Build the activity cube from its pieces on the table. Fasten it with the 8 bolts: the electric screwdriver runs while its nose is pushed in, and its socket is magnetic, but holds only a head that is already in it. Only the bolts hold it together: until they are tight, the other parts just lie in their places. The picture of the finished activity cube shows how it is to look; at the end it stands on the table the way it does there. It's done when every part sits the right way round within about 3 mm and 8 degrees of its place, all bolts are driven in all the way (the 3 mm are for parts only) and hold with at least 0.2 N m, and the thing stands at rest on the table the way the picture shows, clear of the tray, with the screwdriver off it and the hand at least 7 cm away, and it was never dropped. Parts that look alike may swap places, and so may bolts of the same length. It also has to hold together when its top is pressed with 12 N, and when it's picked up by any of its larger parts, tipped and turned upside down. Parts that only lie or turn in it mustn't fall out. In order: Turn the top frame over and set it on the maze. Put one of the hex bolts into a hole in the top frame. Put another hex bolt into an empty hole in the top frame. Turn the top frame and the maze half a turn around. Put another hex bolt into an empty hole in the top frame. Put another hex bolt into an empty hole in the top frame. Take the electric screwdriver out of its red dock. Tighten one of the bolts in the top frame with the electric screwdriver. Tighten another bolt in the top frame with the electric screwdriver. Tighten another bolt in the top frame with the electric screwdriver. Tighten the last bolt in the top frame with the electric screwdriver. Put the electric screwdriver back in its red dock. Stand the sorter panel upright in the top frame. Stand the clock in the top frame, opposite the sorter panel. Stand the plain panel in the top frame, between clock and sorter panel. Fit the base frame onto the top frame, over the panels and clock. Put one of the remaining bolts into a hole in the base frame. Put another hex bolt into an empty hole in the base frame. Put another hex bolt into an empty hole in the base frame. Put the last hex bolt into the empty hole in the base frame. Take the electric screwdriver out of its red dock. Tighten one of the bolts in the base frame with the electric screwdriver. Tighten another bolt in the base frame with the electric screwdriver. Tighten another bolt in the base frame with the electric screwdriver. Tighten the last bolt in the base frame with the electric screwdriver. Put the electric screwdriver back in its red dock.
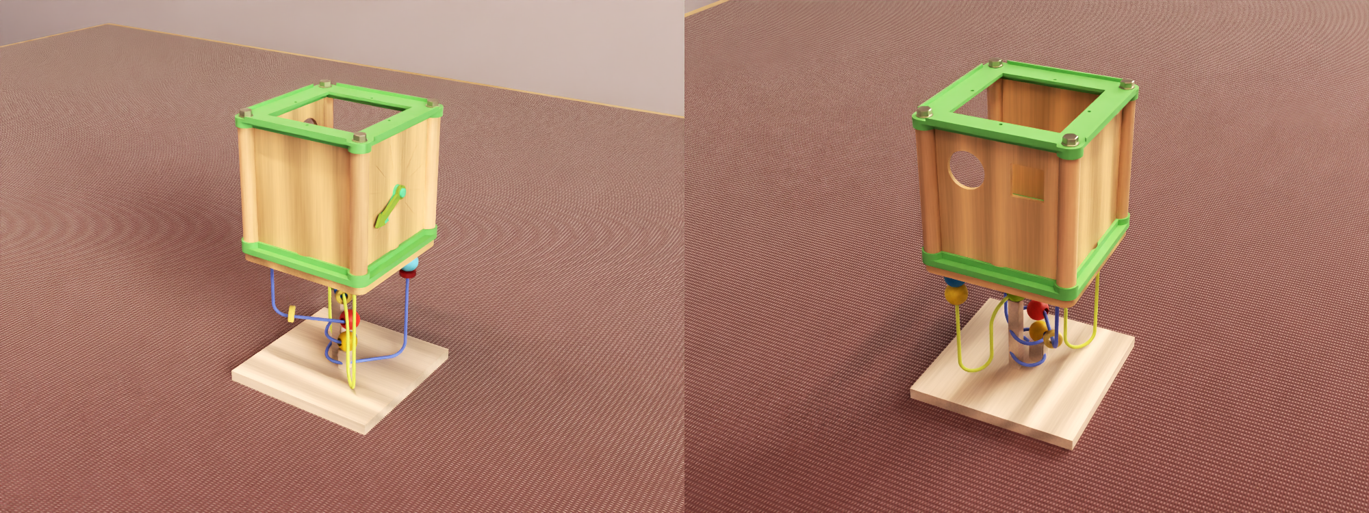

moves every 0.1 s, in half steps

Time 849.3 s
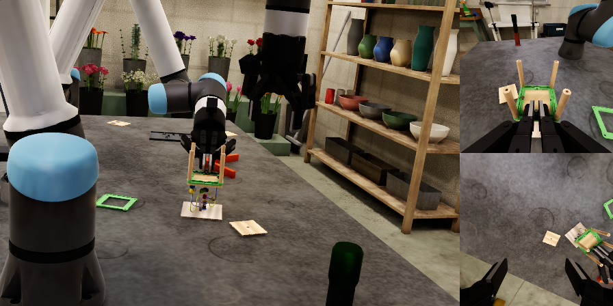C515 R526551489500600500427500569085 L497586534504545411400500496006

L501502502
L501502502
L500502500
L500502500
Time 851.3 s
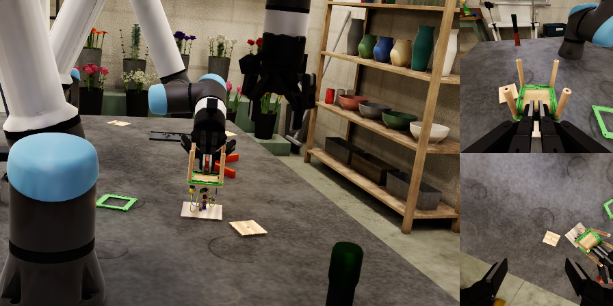C515 R526551489500600500427500569085 L497586535504545411400500496006

hold
hold
hold
hold
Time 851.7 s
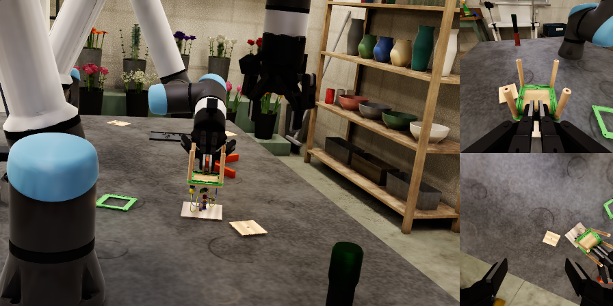C515 R526551489500600500427500569085 L497586535504545411400500496006

hold
hold
hold
L500502500502500499515
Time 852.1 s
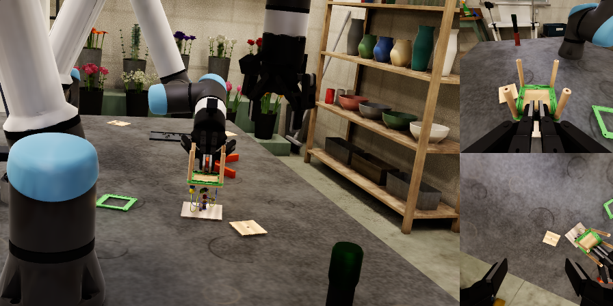C515 R526551489500600500427500569085 L497586535504545411400500496007

L500502500502500499506
L500500500500500500500
hold
hold
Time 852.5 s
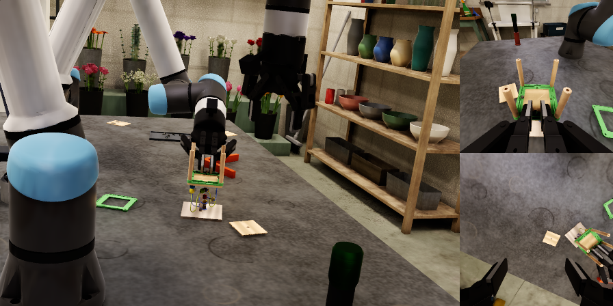C515 R526551489500600500427500569085 L497586535504546411400500496012

hold
hold
hold
hold
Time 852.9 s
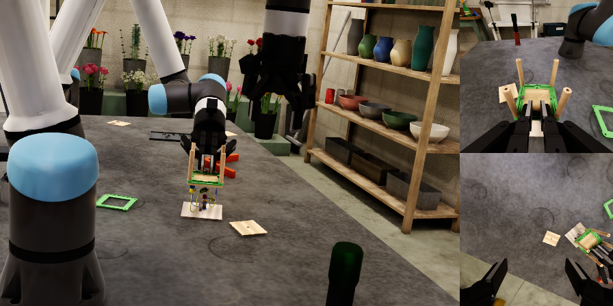C515 R526551489500600500427500569085 L497586535504546411400500496012

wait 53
R495500507500496500500 L498498501
R488500520500492500500 L500494504
R475500538500482500500 L500488513
R461502555500472500500 L499480523
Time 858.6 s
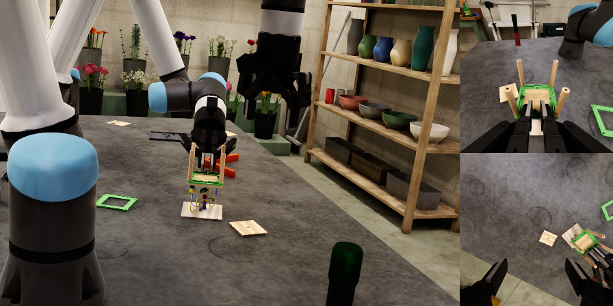C515 R523551494500600500423500563085 L497585536504545411400500496012

R452504571500466500500 L499472537502502499500
R449508582500462500500 L498468547504504498500
R446514589500458500500 L497468558507508492500
R443520592503456501500 L496474568510514481504
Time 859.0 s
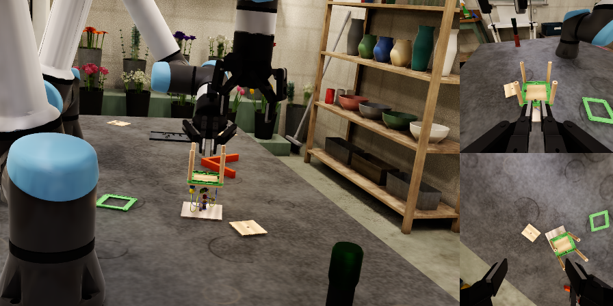C515 R512553511500600499408501539085 L497579546503547412400503499012

R444524589503458501500 L491482575514520472500
R444526589501458502500 L487488585519528460497
R451530578503462501500 L484494588523532454500
R460538560503470501500 L484500588524536451500
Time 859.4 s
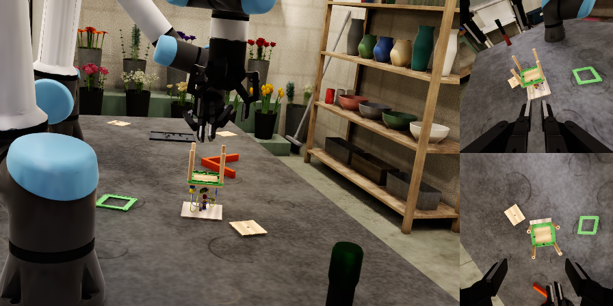C515 R501559529500600499400500509085 L494576564502556417406530518015

R473542542503478501500 L485502590525540450500
R486544524503488501500 L488502591524540453500
R494538510 L488504591525542454500
R498528501 L487506589525544457503
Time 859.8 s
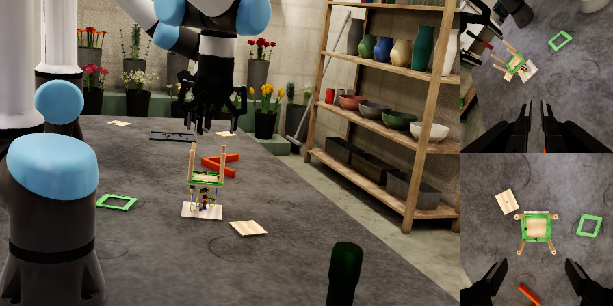C515 R497568536500600499400500498085 L491576583502568427432555549015

R501516497 L485508590526546459500
L485508590524548460500
R500500500 L487508589525550462500
L487508586524550464500
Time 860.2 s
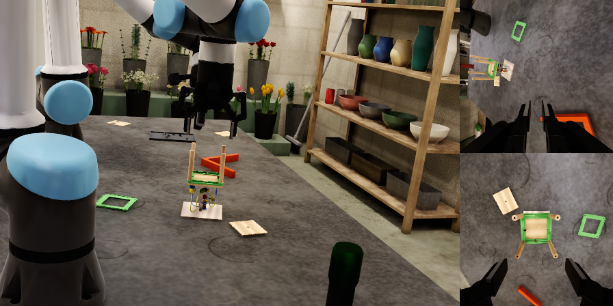C515 R497570535500600500400500499085 L487577603501579438472560575018

L488510588524552464500
L488512591525554466503
L486512592526556468500
L487514593525556471503
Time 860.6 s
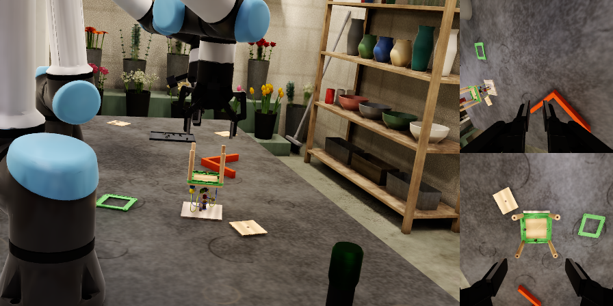C515 R497570535500600500400500499085 L485580622501587451520548586021

L490514592524556473500
L490514587523558476500
L490516587524558478500
L488520591525560480500
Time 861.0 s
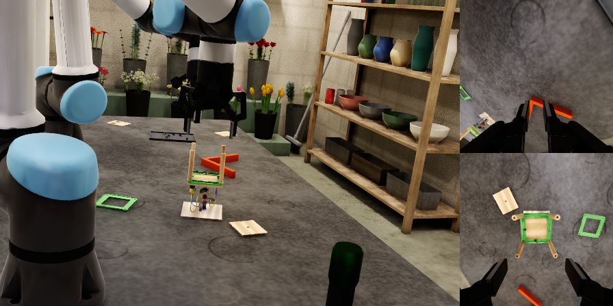C515 R497570535500600500400500499085 L482583641500594465562528574022

L484522593524560482500
L486520592524560485503
L486522592525562487500
L486524592524562489504
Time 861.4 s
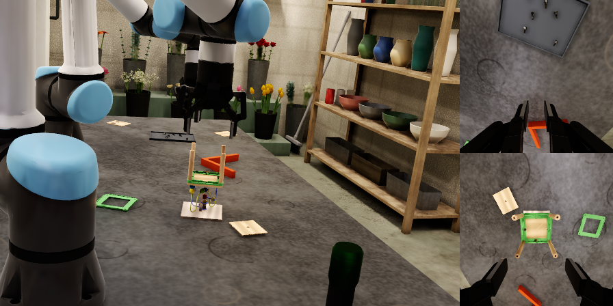C515 R497570535500600500400500499085 L479587661500598480591509541025

L487526589525562491500
L486528587524560494500
L489530572520550496500
L494536556515540499500
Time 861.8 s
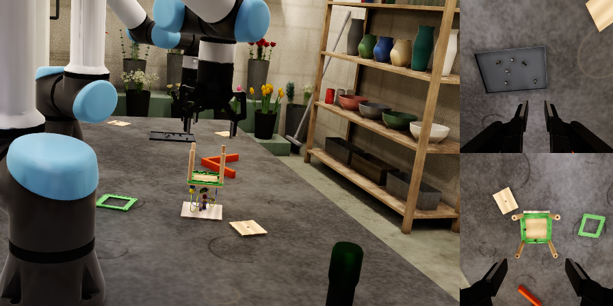C515 R497570535500600500400500499085 L476593678499600494600501500026

L497540536511528499500
L498544517507514501500
L500538504
R500500500500498500500 L500528500
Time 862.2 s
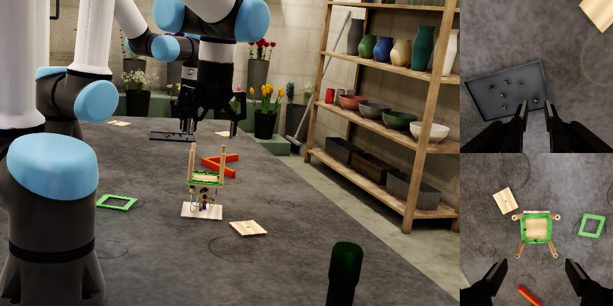C515 R497570535500600500400500499085 L475600683498600499599501487026

L500514500504500498500
hold
hold
hold
hold
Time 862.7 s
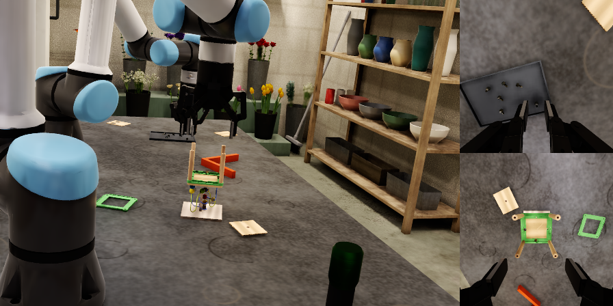C515 R497570535500600500400500498085 L476603683499600500599501487026

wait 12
R500504500
R500508500
R500516500
R500524500
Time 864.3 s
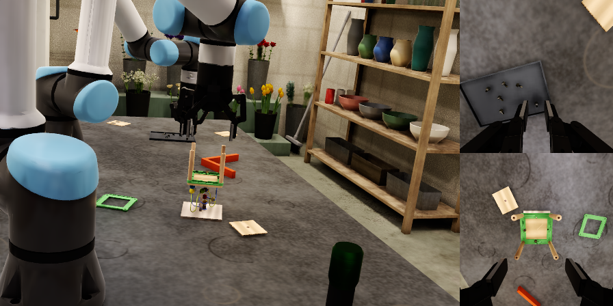C515 R497571535500600500400500498085 L475603683499600500599501487026

R499530498
R499532498
R502526499
R501518502
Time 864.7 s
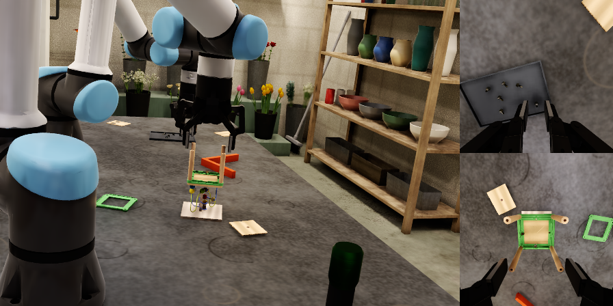C515 R497578535500600500400500498085 L475603683499600500599501487026

hold
R500502500
R500500500500500500460
R500500500500500500460
